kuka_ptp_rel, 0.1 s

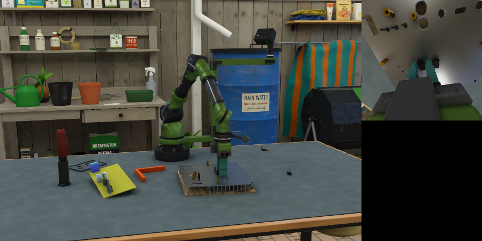R joints -26 36 -14 97 -5 57 88, 433 119 48, 0 -1 -100, -100 9 0, 24. Camera 1863 -316 510, -97 19 -17, 19 98 -1

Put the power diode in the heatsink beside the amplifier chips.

PTP_REL {A1 -0.06, A2 -0.33, A3 -0.08, A4 -0.09, A5 -0.24, A6 0.50, A7 -0.09}
